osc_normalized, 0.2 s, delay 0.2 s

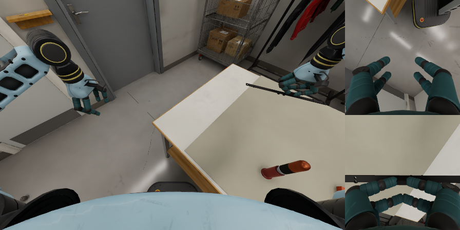R 487 -498 252, 0 2 -100, 33 94 1, 12, tips 19 -15 108, 19 13 107, -19 5 107, -19 -5 107. L 422 302 250, 0 1 -100, -98 18 0, 50, tips 19 33 131, 19 -33 131, -19 -33 131, -19 33 131. Base. Head 0 55. Camera 125 -1 609, 57 0 -82, 0 -100 0

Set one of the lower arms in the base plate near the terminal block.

[0.000, 0.000, 0.000, 0.000, 0.000, 0.000, 1.00, 0.000, 0.000, 0.000, 0.000, 0.000, 0.000, 0.000, 0.000, 0.000, 0.000, 0.000, 0.000, 0.000, 0.000, 0.000, 0.000, 0.000, 0.000, 0.10, 0.000, 0.000, 0.000, 0.000, 0.000, 0.000, 0.000, 0.000, 0.000, 0.000, 0.000, 0.000, 0.000, 0.000, 0.000, 0.000, 0.000]
